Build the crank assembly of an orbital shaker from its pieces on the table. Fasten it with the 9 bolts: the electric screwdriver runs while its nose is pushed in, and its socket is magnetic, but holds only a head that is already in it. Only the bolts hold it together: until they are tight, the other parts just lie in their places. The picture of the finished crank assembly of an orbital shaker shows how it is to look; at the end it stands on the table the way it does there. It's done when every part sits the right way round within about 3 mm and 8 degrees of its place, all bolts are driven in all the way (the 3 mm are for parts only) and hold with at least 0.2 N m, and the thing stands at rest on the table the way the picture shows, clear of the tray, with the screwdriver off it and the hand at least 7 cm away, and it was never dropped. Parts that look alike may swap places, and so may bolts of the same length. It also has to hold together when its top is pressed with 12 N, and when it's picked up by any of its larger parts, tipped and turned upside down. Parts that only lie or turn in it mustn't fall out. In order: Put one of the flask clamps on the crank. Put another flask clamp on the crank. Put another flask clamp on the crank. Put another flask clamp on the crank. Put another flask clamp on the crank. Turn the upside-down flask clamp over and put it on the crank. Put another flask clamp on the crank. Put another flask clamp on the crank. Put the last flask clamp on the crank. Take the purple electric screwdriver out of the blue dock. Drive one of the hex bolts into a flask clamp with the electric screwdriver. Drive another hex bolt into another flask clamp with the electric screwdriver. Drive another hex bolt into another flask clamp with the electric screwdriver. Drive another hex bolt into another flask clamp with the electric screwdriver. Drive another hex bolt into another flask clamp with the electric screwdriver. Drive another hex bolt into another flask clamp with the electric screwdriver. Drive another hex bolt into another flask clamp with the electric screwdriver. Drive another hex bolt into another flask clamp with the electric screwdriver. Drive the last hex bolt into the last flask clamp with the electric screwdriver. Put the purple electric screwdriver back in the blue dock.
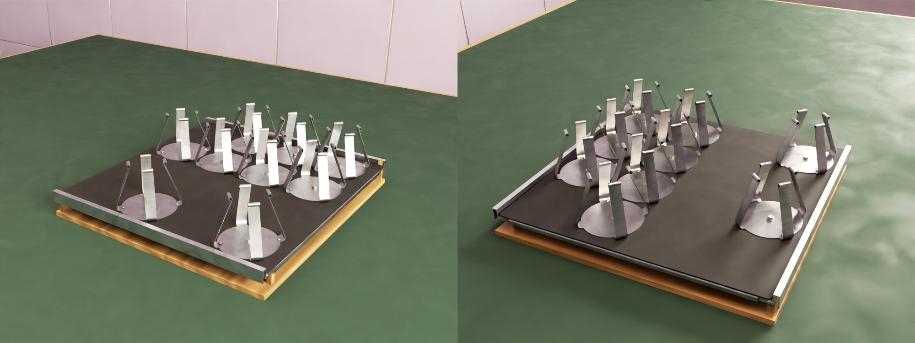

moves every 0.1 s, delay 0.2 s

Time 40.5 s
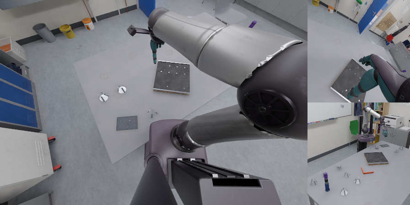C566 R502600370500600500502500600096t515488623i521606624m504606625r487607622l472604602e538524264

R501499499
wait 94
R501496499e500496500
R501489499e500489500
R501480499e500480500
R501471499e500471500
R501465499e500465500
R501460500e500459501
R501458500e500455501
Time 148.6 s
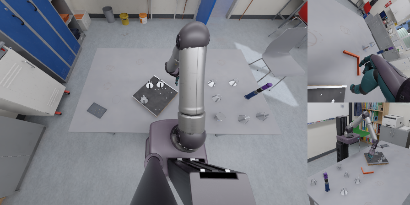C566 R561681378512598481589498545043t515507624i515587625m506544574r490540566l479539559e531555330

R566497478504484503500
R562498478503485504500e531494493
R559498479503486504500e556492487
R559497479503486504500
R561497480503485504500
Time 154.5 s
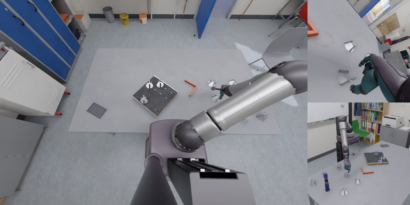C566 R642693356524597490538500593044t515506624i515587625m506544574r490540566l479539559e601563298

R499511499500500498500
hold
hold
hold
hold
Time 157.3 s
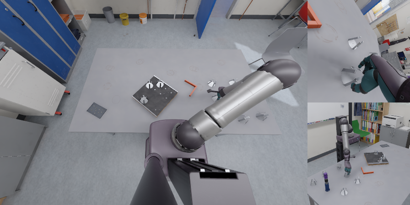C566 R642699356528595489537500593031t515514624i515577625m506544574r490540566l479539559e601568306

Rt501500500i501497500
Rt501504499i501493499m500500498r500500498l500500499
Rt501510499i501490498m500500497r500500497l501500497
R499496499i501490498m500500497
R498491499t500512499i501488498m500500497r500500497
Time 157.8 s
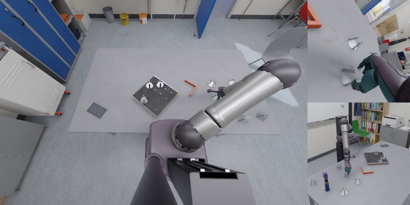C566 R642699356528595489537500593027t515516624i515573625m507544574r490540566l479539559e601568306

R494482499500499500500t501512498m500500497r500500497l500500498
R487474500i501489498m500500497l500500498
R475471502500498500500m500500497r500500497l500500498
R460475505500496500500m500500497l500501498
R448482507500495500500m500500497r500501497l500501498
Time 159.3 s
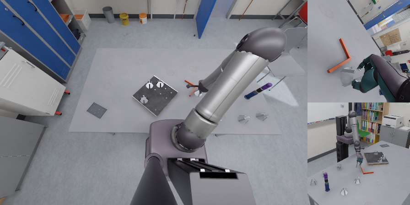C566 R595684364530595493522500597024t515518624i515570626m507545563r490543556l478542551e572550315

R435492507500494500500
R435491507500494500500
R434491507499494500500
R435491508500494500500e459494501
R435491507500494500500
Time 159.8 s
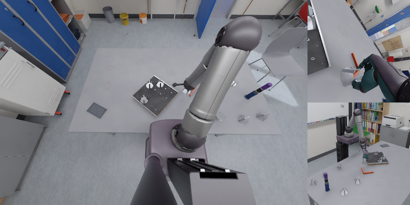C566 R569681367531595496514500599024t515518624i515570626m507545563r490543556l478542551e555546319

R436491507500494501500
R435491508500494501500
R435491508500494500500
R434491508500494500500
R435491507500494500500e468500497
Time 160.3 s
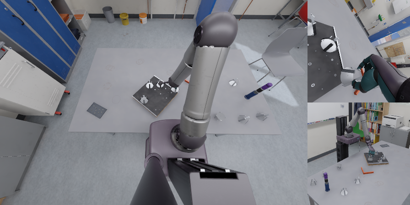C566 R543678371531595498506500600024t515518624i515570626m507545563r490543556l478542551e539544319

R434491507500493500500
R437493506500494500500
R441495506500494500500
R451497504500495501500
R465499503
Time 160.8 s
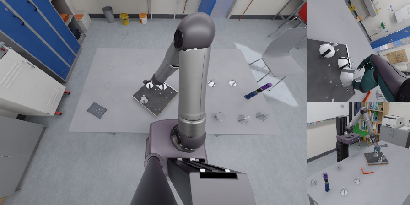C566 R516675375531595501497500600024t515518624i515570626m507545563r490543556l478542551e525544318

R479501501
hold
hold
hold
hold
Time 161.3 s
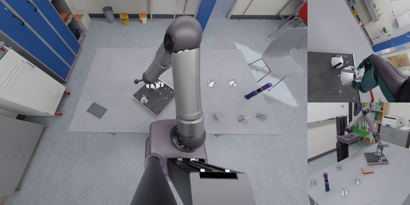C566 R502675377531595502493500600024t515518624i515570626m507545563r490543556l478542551e520546318

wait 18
R501495499
R501488500500499500500
R501481499500495500500
R502475499500490500500i501489497
R502479499501481500500
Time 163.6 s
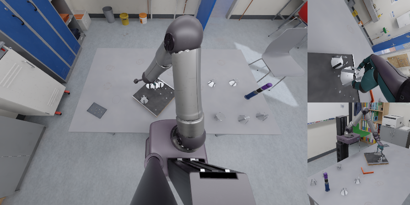C566 R502673377530595503492500600024t515518624i515570626m507545563r490543556l478542551e520545318

R502486499501471500500
R503495498501463500500e533494498
R502500496500459500500
R503503495500457500500
R503503495500457501500
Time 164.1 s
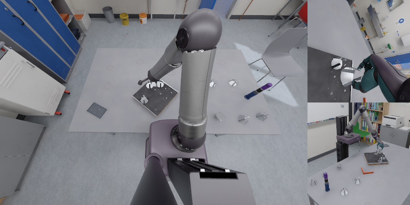C566 R502667377528595514459499591024t515518624i515570625m507545563r490543556l478542551e527540312

R503503496500456501500
R504502497500456502500
R504501498500456502500
R504501500501457502500
R505500500501457502500e580551507
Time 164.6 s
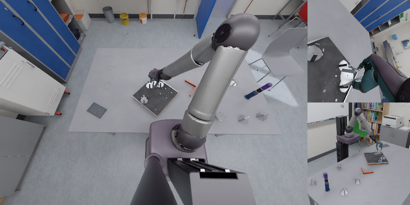C566 R502668376516595526414500551024t515518624i515570625m507545563r490543556l478542551e553544317

R505500501501457502500
R505500501501457502500
R504501501500456502500
R504502501500456502500
R503503501500456501500
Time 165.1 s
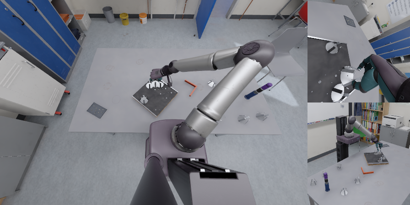C566 R503669376496595531400498493024t515518624i515569625m507545563r490543556l478542551e583563320

R503503500500457501500
R502503500499457501500
R502503500499457500500
R502503500499457500500
R501502501499457500500
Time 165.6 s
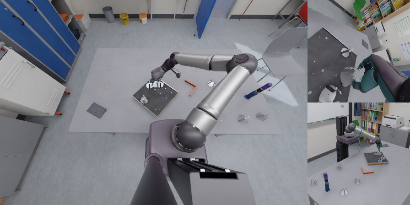C566 R504670377478595523422497437024t515518624i515569625m507545563r490543556l478542551e590581327

R501502501499457500500
R500502501499457500500
R500503501499457500500
R500508501499462499500
R499516500499469499500
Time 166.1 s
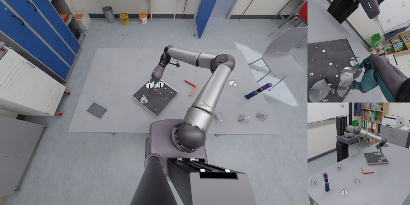C566 R504671377468595505472496404024t515518624i515569625m507545563r490543556l478542551e579591338

R499526499500480499500
R498535498500489500500
R500535498
R500529498
R501518499
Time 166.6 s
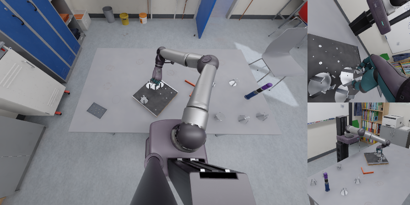C566 R504681376468595493507495400024t515518624i515569625m507545563r490543556l478542551e567598345

R501509499
hold
hold
hold
hold
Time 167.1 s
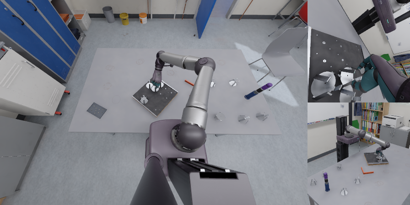C566 R504687376469595493507495400024t515518624i515569625m507545563r490543556l478542551e566602346

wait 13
R500500499
R500501499
R501503499501500500500
R501506499
R501507499
R500507499501500500500
R500506499
R500505499
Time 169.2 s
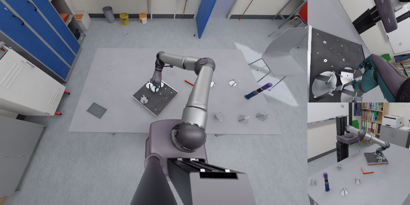C566 R504689376469595494507496400024t515518624i515569625m507545563r490543556l478542551e566603346

hold
R501502500
R501501500
hold
hold
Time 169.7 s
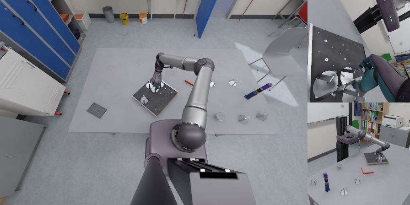C566 R504691376469595494507497400024t515518624i515569625m507545563r490543556l478542551e566604346

hold
R500500499
hold
hold
hold
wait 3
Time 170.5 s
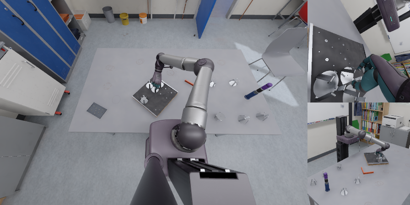C566 R504691376469595494507496400024t515519624i515570625m507545563r490543556l478542551e566604346

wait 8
Rt500506499i501494499
Rt500501500i500499500
Rt500498500i500502500
Rt500496500i500504500
Rt500491500i500511500m500499502r500499502l500499501
Rt500488500i500517500m500499506r500498504l501498503
Rt500492500i500512500r501497505l501498506
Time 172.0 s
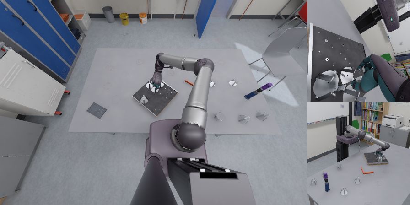C566 R504691376469595494507497400028t515516624i515573625m507545563r490543556l478542551e566604346

Rt500497500i500505500m500500506r500499506l501498504
Rm500500506l500500502
Rr500500502l500500502
Rr500500502l500500502
Rm500500502r500500502l501499502
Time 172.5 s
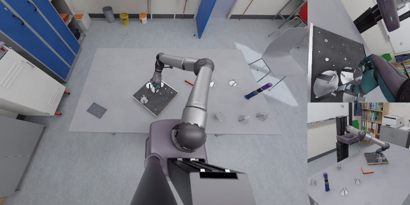C566 R504691376469595495507497400043t515507624i515586625m507544572r490541563l479539556e566604346

Rr500500502l500500502
Rr500500502
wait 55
R501499499
R501494499
R503488499
R510481496500504499500e515490494
R519478492500509499500
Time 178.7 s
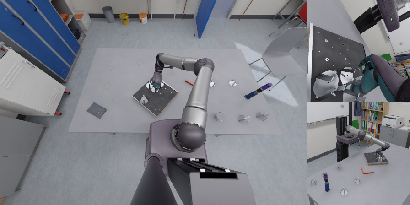C566 R504691376469595494507497400042t515507624i515586625m507544575r490540566l478539559e566604346

R533481487501517498500
R546488483500523498500
R555492480500527497500
R560495479499529497500
R562496478499530497500
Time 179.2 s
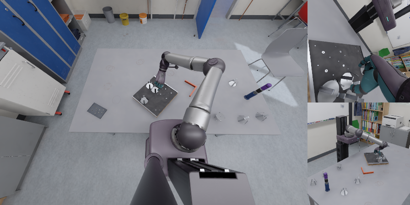C566 R513685373470595500492497400042t515507624i515586625m507544575r490540566l478539559e578599340

R563498478499530497500
R563498476499531497500
R563497475499531497500t500499500i500501500
R562497475498531498500
R562497476498530498500
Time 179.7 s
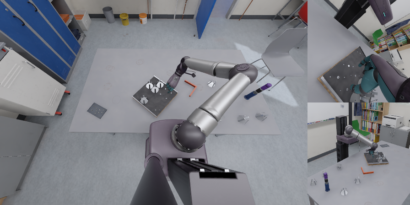C566 R537684365477597510452498412042t515507624i515586625m507544575r490540566l478539559e600590321

R562498476498530498500
R562498475498530498500e523489442
R562498475497530498500
R562498476497530498500
R562497477497530498500
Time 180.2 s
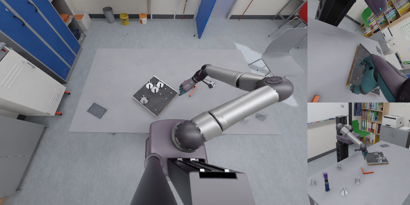C566 R563683356485598516420498440044t515507624i515587625m507544575r490540566l478539559e613583298

R562497476497531498500
R562497476497531499500
R562496475497531499500
R561496476497530499500
R560496477497530499500
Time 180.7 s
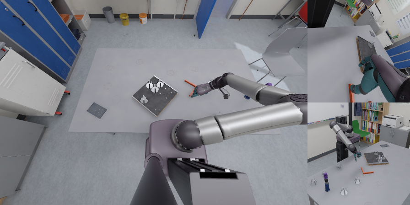C566 R589681346495599516402498480044t515507624i515587625m507544575r490540566l478539559e617578277

R561496476497530500500
R561497475497530500500
R562497474496531500500
R562497474496531500500
R562497475497530501500
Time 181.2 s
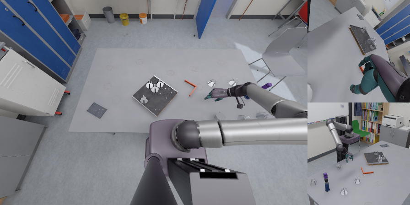C566 R614680337501599512403498522044t515507624i515587625m507544575r490540566l478539559e617576262

R561497476497530501500
R561497475498530501500
R560496473497531501500
R560496472498531502500e501509482
R560497472498531502500
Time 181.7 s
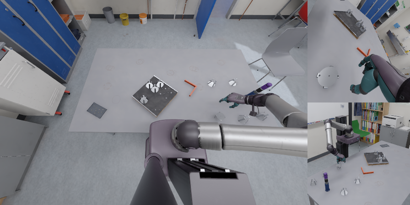C566 R639679326503600506421499561044t515507624i515587625m507544575r490540566l478539559e617577253

R560498472498530502500
R559498472498530502500
R557498472498530502500
R554499472498529502500
R545499477499523501500
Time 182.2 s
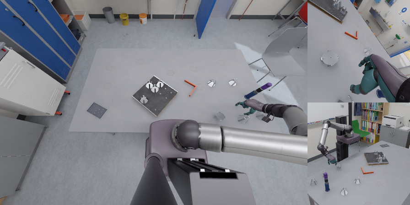C566 R663678315502600502454499589044t515507624i515587625m507544575r490540566l478539559e617581248

R534499483499517501500
R520499491500510500500
R510499496
hold
hold
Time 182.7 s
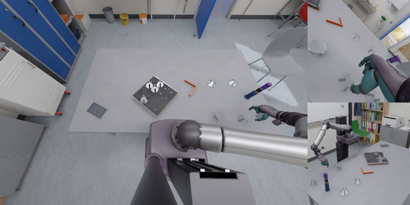C566 R681678306499600500483500599044t515507624i515587625m507544575r490540566l478539559e618586247

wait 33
R499500500
R499504500500498497500
R499511500501495493500
R500521500503490487500
R501529500505487482500
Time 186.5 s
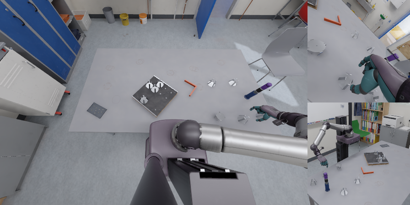C566 R682678306500600500484500599044t515507624i515587625m507544575r490540566l478539559e619586247

R501535499506485480500
R501537499505486481500
R500536500504490486500
R500531500503494492500
R499524500502497496500
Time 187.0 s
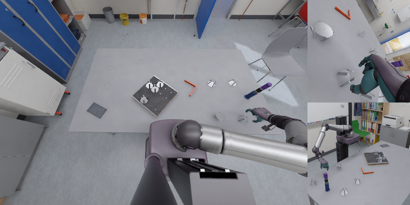C566 R683690306521597508468499595044t515507624i515587625m507544575r490540566l478539559e619593241

R499515500
R499508500
R499503500
hold
hold
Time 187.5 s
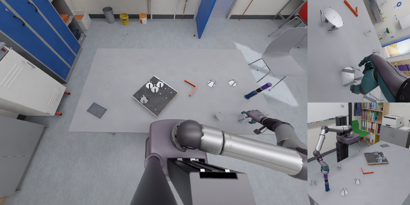C566 R684699306528595512463500593044t515507624i515587625m507544575r490540566l478539559e620600239

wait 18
Rt500507500i500493500
Rt500512500i500488500
Ri500488500
Rt500510500i500488500
Rt500497500i500495500
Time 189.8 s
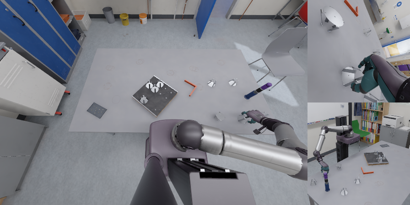C566 R684700306528595512463500593032t515514624i515579625m507544575r490540566l478539559e620600239

Rt500498500i500498500
Rt501503499i501495499m500500498r500500499l500500499
Rt501510499i502491498m500500497r500500497l501500497
R499498500t501511499i502489498m500500497
R499492500t500512499i501488498m500500497r500500497
R499482500m500500497r500500497l501500498
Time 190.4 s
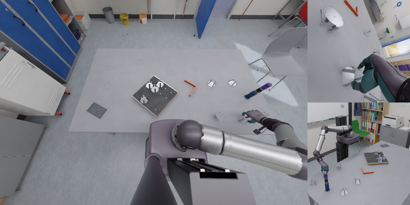C566 R684700306528595512463500593026t515517624i516572625m507544572r490540564l479539558e620600239

R497469501500501500500t501512498i501488498m500500497l500500498
R492460504500503500500t501512498i501489498m500500497r500500497l500500498
R481460510500507500500i501489498m500500497r500500497l500500498
R467469517500511500500m500500497l500501498
R453480523500515500500m500500497r500501497l500501498
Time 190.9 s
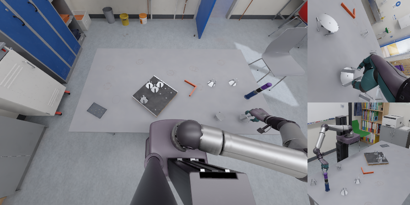C566 R683690307529595511464500593022t515520624i516570625m507544568r490540560l479539555e618594238

R444489527500519500500m500500497l500501498
R438493529500521500500m500501498
R436494530500521500500m500501498r500501499l500501499
R435493529500521500500
R436494529500521500500l500501499
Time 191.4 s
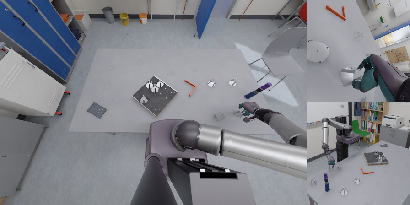C566 R663683317530595504487500599022t515519624i515569625m507544564r490541557l479541552e612576237

R435495529500522500500r499501499
R435496530500522500500
R434496531500522500500
R435495530500522500500e488478558
R435494530500522500500r500501500
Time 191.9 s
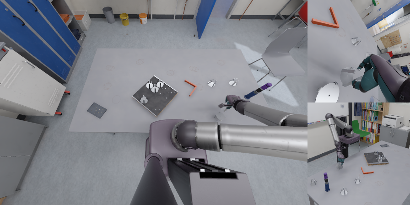C566 R638681329530595495517500598023t515519624i515569625m507545563r490542556l478542551e607561251

R436494530499522499500e486488562
R437495530499521499500
R437496529499521499500
R438496528499521500500e485504563
R438496527499522500500
